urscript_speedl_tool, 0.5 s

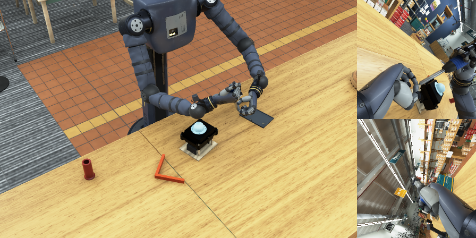R 246 1071 1440, 48 -54 69, 79 -8 -61, 0, tips 66 95 79, 21 41 79, 6 32 70, -11 32 69, -28 44 76. L 262 1273 1465, -91 14 -38, -41 -20 89, 0, tips 17 -41 105, 19 -54 107, 7 -44 66, -10 -42 59, -22 -41 54. Base. Camera 1415, 0 67 74, 100 1 0

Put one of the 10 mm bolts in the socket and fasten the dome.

speedl(in_tool([0.001, 0.000, 0.000, 0.00, 0.00, 0.00]), a=5) # right
rq_move(255) # right
set_thumb([0.000, 0.000, 0.000]) # right
set_index([0.000, 0.000, 0.000]) # right
set_middle([0.000, 0.000, 0.000]) # right
set_ring([0.000, 0.000, 0.000]) # right
set_little([0.000, 0.000, 0.000]) # right
speedl(in_tool([0.004, 0.002, 0.001, -0.26, 0.01, -0.06]), a=5) # left
rq_move(255) # left
set_thumb([0.002, 0.000, 0.001]) # left
set_index([0.000, 0.000, 0.000]) # left
set_middle([0.000, 0.000, 0.000]) # left
set_ring([0.000, 0.000, 0.000]) # left
set_little([0.000, 0.000, 0.000]) # left
set_base([0.000, 0.000, 0.000])
